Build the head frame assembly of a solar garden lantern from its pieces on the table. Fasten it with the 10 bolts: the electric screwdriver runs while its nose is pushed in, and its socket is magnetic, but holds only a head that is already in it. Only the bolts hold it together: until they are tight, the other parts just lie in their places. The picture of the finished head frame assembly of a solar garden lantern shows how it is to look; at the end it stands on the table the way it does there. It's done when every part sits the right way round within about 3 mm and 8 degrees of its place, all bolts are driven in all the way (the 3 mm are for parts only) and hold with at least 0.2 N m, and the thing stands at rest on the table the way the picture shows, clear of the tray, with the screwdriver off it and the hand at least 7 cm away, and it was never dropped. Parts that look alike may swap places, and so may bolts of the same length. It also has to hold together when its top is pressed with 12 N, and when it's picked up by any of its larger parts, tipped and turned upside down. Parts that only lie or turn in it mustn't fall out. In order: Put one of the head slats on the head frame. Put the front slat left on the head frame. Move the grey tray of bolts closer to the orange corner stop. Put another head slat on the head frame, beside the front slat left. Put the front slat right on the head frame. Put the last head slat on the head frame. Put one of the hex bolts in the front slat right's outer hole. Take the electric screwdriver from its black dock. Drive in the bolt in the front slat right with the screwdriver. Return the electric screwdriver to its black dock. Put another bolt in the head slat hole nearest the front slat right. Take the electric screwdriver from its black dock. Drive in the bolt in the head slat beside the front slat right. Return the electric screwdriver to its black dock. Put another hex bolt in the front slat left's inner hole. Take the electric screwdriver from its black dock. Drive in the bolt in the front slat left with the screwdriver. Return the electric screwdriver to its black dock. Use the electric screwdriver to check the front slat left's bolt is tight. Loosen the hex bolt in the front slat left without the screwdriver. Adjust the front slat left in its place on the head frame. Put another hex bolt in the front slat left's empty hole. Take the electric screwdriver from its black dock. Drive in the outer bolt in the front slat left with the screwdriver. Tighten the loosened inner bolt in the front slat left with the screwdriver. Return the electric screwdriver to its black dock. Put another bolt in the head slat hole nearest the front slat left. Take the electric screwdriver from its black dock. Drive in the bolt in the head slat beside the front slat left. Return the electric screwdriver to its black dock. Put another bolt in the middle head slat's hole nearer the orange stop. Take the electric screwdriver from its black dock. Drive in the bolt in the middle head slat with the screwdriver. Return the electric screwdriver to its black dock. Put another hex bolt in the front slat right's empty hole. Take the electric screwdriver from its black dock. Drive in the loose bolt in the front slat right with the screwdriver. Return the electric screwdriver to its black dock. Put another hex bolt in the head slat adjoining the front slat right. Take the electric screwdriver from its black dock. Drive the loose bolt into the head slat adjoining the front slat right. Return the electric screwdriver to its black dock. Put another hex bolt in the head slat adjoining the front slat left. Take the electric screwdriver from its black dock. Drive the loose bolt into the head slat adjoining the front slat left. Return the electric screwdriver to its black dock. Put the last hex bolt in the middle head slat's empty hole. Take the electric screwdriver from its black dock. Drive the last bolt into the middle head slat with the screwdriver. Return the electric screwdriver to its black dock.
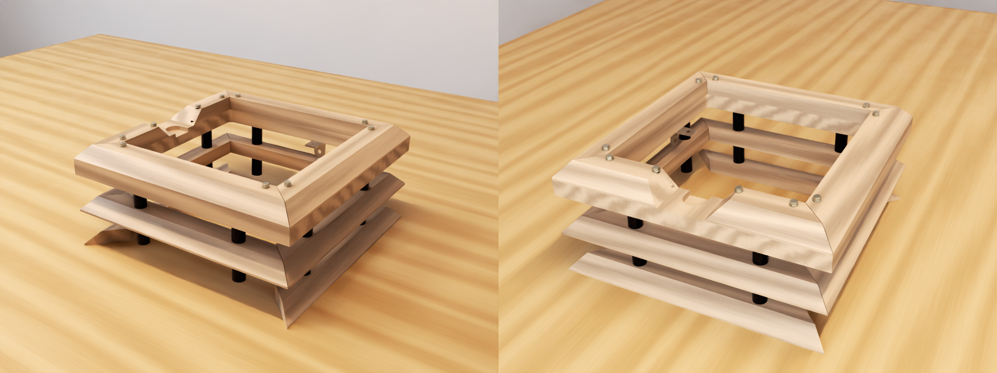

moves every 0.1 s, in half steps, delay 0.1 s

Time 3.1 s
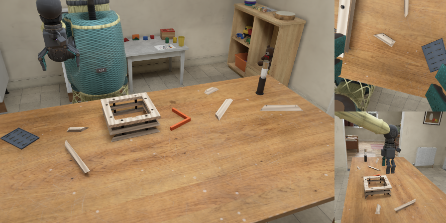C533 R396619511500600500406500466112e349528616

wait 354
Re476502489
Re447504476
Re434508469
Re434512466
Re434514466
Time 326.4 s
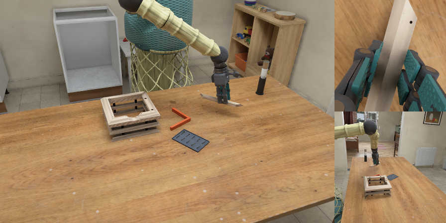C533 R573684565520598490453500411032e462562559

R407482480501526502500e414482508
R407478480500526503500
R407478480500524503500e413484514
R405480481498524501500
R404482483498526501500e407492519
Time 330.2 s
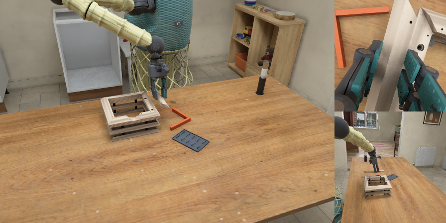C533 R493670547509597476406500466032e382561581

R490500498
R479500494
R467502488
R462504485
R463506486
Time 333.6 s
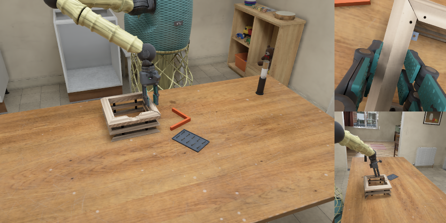C533 R483678544509597476406500466032e375565585

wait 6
R500500500
hold
hold
R501502502
R501504502
hold
hold
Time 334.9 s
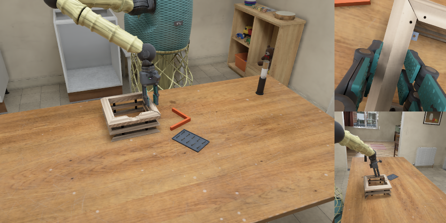C533 R483678544509597476406500466032e375565585

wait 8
R501504502500500500512
hold
hold
hold
R500498500
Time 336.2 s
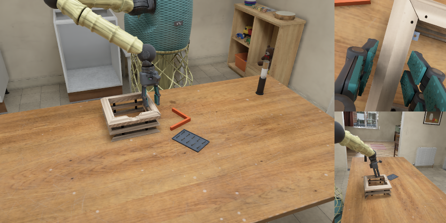C533 R483678544509597476406500466044e375566585

R502500499503500500500
R502502499507500502500
R500504497515500506500
R499508496523500510500
R502510496523500510500
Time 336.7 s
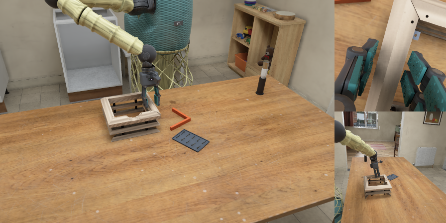C533 R483679543507598481406500466044e378564584

R503508497522500508500
R502504499518500506500
R502502499512500506500
R500502500
R499500498503500500500
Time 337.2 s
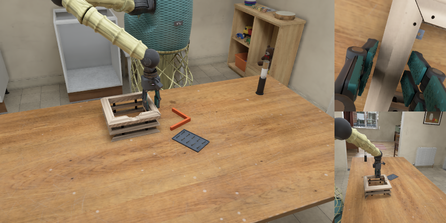C533 R483681543500600499406500466044e386562579

R497500500502500499486
hold
hold
hold
hold
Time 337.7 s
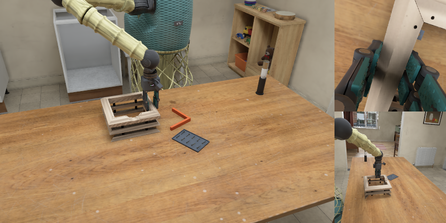C533 R483681542501600501406501465033e386562579

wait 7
R501500502498500501513
hold
hold
hold
hold
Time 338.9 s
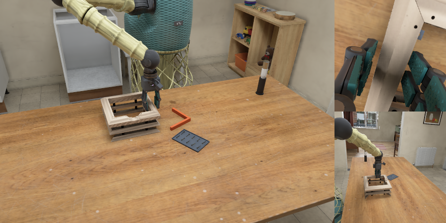C533 R483681542500600500406500465046e386562579

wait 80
R500496500
R501488502
R503478500500502500500e494498505
R509464498498506501500
R518464493494510505496
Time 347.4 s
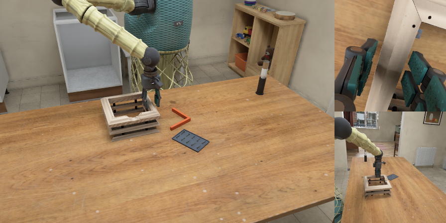C533 R483678542500600500406500466046e385561579

R530478486489516509500
R540498480486524511494e567474469
R550510475482532512500
R555514473477536513495
R563516470472538513500e618478458
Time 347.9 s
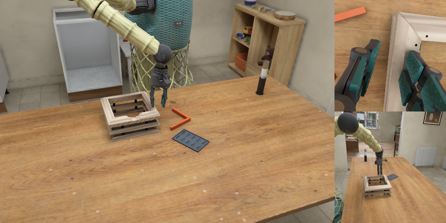C533 R493675537490599489401488488034e399554574

R567516469469538512496
R564516468468538511500
R562516468466540509495e622500473
R563518470465538508500
R563518470464536506496
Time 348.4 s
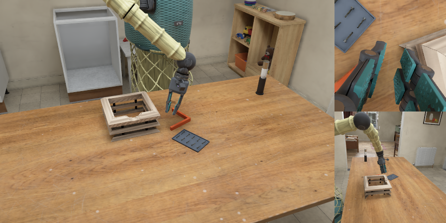C533 R509680529472591469406480529024e431551564

R564516468464534503500e617520485
R563518470463532502497
R557516472464528501500
R548516477469522500500
R539522481476518499500e567534497
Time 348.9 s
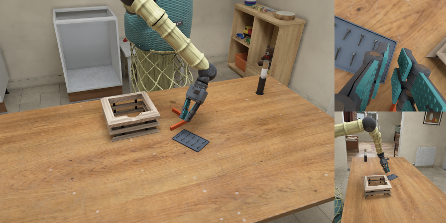C533 R526685520457577452420492559016e462556561

R528528487482512499500
R517532492489506499500
R507530497494502499503
R502520499
R500512500500500500496
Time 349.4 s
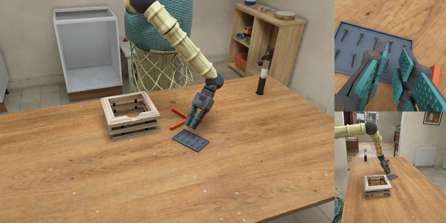C533 R531693518454571447425500566019e475564560

R500506500
hold
hold
hold
hold
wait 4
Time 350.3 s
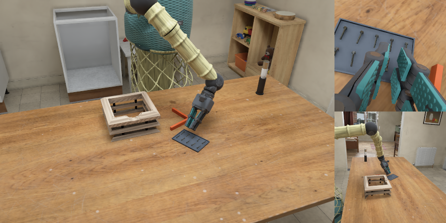C533 R531694518454571447425500566015e476565560

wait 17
R500500500500500500503
R497504497
R492510493498502501495
R488516489498504501500e495518497
R489520486500504500500
R490518490
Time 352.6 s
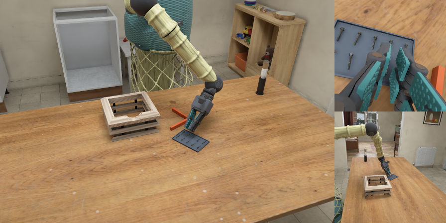C533 R530696516452571447426500567010e476567560

R493514495
R497510500
R500506500
hold
hold
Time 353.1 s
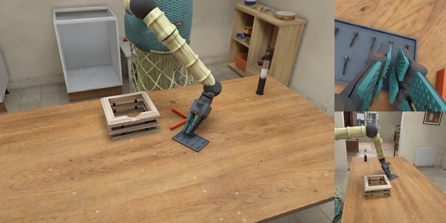C533 R528699515452571448427500568010e476570559

hold
hold
R500502500
hold
hold
hold
hold
hold
R500502500500500500495
R500502500500500500495
R500502500500500500495
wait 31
R500500500
R500494500
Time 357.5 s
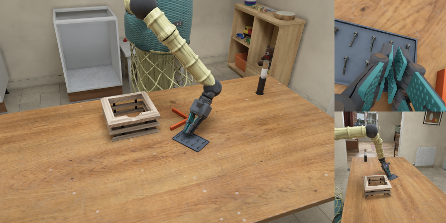C533 R528699515452571448427500568006e476570559

R498484501503500500500
R496470501508498501500
R487462500514496501500e463474499
R479466499525492503500
R470474498535488502500
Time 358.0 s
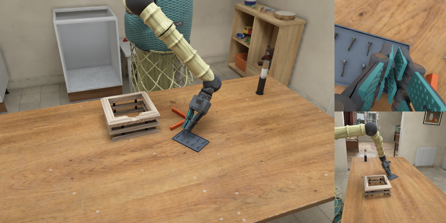C533 R526693515452574453425494566006e472566559

R463472499545482502500e426484498
R458466498551478503500
R452466501554478500500e412496499
R452466501557476497500
R449466497557474495500
